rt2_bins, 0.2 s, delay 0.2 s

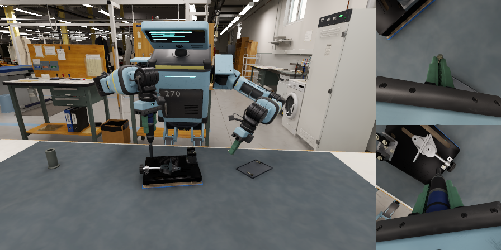R 566 -83 975, 0 0 -100, 86 -51 0, 31. L 474 271 843, 3 -44 -90, -79 54 -29, 4. Base. Camera 1337 122 1271, -94 -6 -33, -7 100 1

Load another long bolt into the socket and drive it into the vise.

0 108 156 141 128 128 128 255 117 107 132 88 147 148 255 128 128 128
